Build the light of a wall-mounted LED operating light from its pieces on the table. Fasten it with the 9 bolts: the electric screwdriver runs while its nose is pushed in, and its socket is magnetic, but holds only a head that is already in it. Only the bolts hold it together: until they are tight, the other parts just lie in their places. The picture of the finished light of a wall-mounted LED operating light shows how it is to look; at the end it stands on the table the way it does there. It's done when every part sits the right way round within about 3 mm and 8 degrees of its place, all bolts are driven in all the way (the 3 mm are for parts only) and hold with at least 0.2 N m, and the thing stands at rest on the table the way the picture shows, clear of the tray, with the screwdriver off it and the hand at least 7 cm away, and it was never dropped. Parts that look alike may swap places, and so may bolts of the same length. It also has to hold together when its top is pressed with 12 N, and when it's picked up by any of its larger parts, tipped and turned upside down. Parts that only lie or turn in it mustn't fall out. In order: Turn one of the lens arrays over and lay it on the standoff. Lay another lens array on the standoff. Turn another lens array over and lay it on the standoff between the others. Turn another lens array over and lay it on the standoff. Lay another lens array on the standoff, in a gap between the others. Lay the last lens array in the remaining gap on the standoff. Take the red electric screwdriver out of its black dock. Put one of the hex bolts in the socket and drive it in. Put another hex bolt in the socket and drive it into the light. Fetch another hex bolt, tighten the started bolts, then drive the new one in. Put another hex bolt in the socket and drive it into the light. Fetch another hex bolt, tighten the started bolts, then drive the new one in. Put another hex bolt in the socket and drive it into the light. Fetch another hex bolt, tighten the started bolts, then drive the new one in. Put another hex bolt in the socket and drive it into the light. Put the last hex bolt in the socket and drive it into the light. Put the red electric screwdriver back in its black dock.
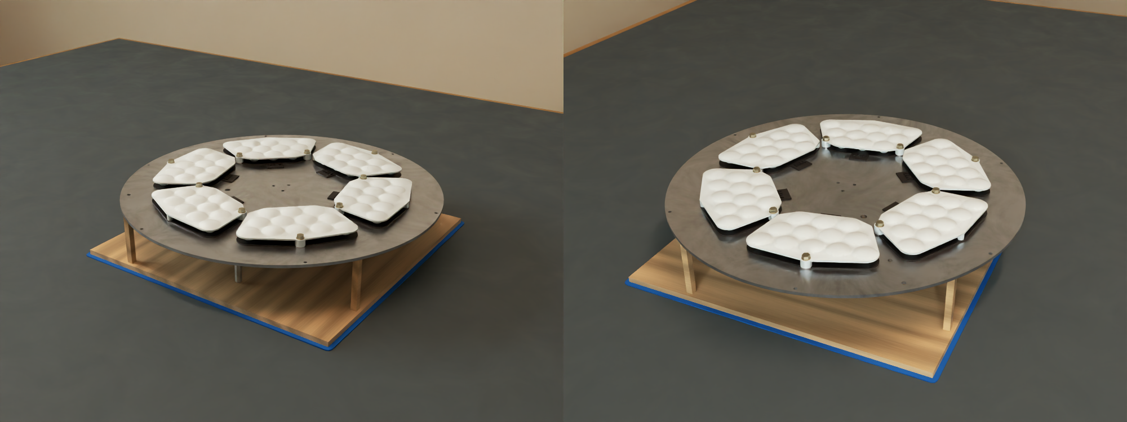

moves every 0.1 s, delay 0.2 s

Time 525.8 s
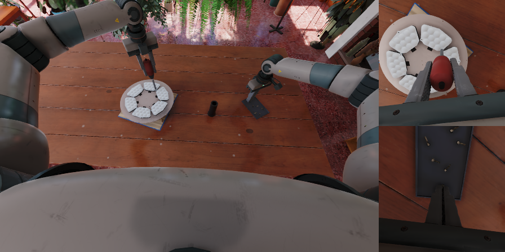C564 R593672380500600500409500458002e632570312 L449624388500600500589500545037e384556333

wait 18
R500496499 L500500498
R499493499500501500500 L500502498
R493487500500504502500 L500503498e503500501
R485483501499508506500 L499504498
R470482503498515511500 L499504499
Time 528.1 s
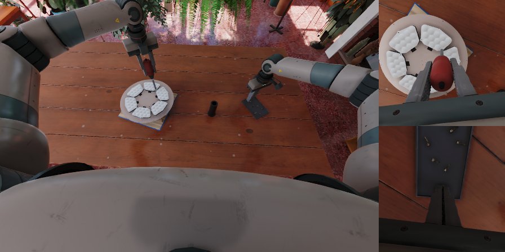C564 R592671380500600500409500459002e632569312 L449624388500600500589500545037e384556333

R456484503497522516500
R442487505494529521500
R434488506492533524500
R429490506489535526500
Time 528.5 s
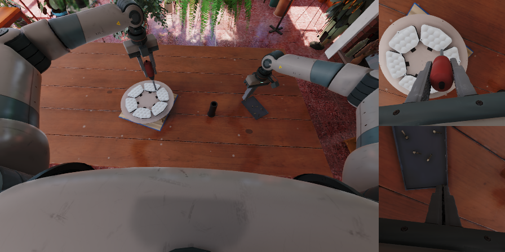C564 R582667382488599499404488476002e631570313 L449626388500600500589500545037e384557333

R427490506486535527500
R427490506483535527500e482524508
R427489507481533527500
R428488507479532526500
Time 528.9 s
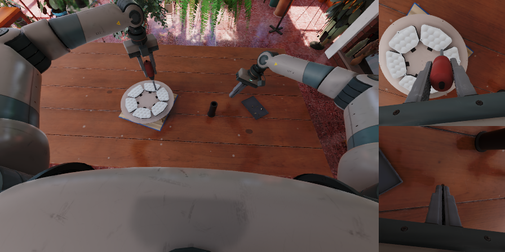C564 R560664384459591497410460517002e628576314 L449626388500600499589500545037e384557333

R429488506476530526500
R430487506474528526500
R431486506472526526500 L500502498
R432485506470524525500
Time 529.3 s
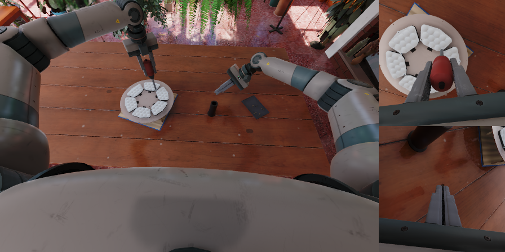C564 R536659386434575496437447557002e621582316 L449625388500600499589500545037e384556333

R433485506468522525500
R433485507467519525500
R434484507466517525500
R439484507468514524500
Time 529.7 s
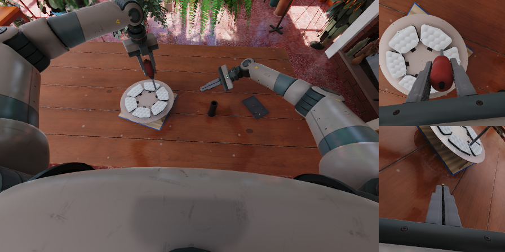C564 R514655388414551494470460587002e610593318 L449625388500600500589500545037e384556333

R446486505470511521500
R459489504477507516500
R472492502484504511500
R485495501491502506500
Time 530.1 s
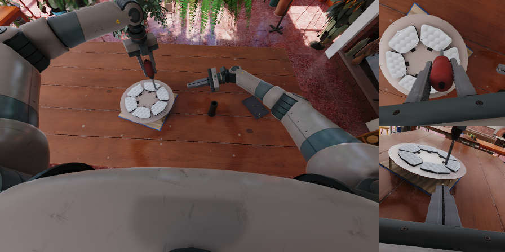C564 R495650390403525494491490599002e593603320 L449625388500600500589500545037e384556333

hold
R498498499499501501500
hold
L500501499
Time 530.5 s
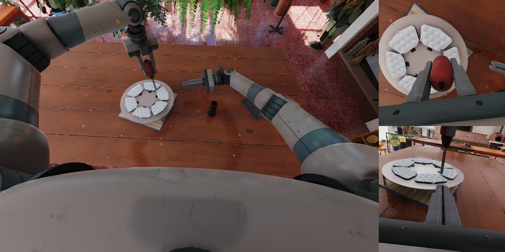C564 R489649391402517494494500600002e585606321 L449625388500600500589500545037e384556333

L500499499
L500498499
hold
L500499498
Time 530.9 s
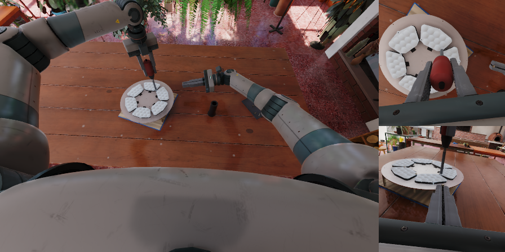C564 R489649391402517495495500600002e585606321 L449625388500600500589500545037e384556333

hold
hold
hold
hold
hold
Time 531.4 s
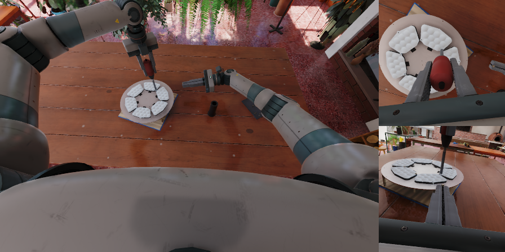C564 R489649391402517495495500600002e586606320 L449624388501600500589500545037e384556333

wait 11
L500498499
L500496499
L500493499
L501489499
L502481499
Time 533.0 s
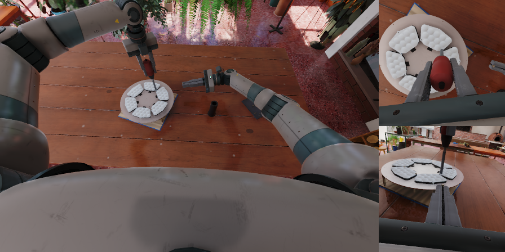C564 R489649391402517495495500600002e586606320 L449624388501600500589500545037e384556333

L504475499e506486505
L512472500
L522473501
L537477502
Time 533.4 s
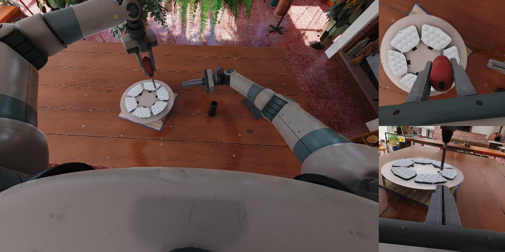C564 R489649391402517495495500600002e586606320 L450620388500600499589500545037e384554333

L548481503
L556485504
L559488504
L559491503
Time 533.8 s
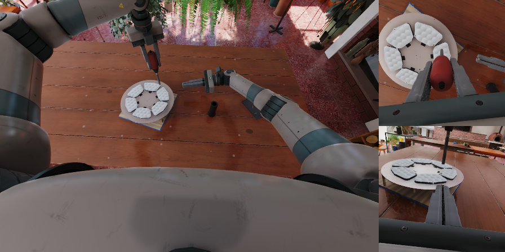C564 R489650391402517495495500600002e585606320 L457614389500600499589500545037e392551338

L556492501
L547497500
L536501499
L522504499
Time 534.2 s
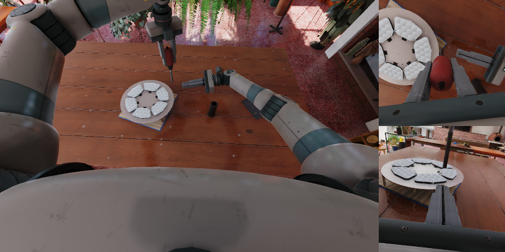C564 R489650391402517495495500600002e585606320 L476611390500600499589500545037e407549344

L510505499
L503503499
hold
hold
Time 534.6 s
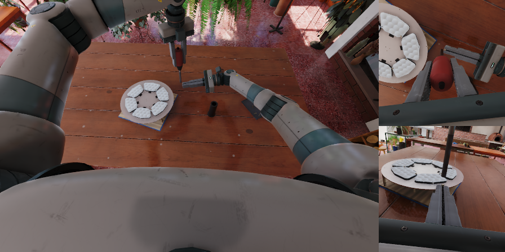C564 R489650391402517495495500600002e585606320 L487612391500600499589500545037e414550346

hold
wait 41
L501499499
L502500499
L503501499
